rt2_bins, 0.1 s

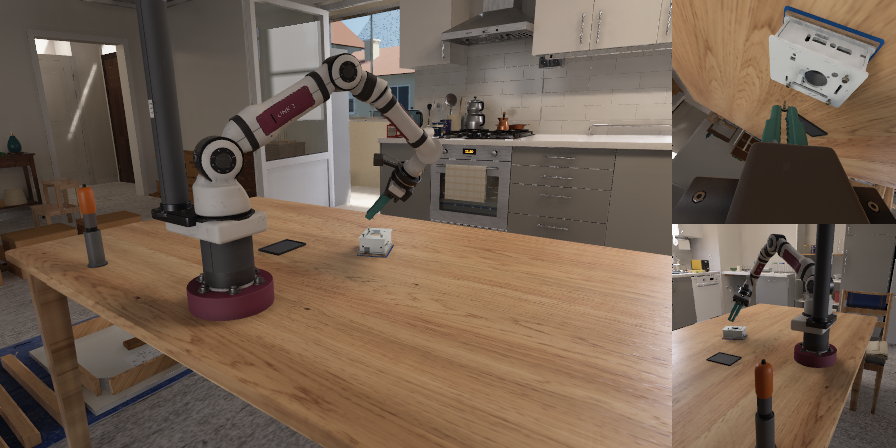R 446 -32 101, 4 71 -70, -86 -34 -38, 6. Camera -507 -701 372, 74 62 -25, 63 -77 -3

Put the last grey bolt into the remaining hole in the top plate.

0 131 122 128 138 144 109 255
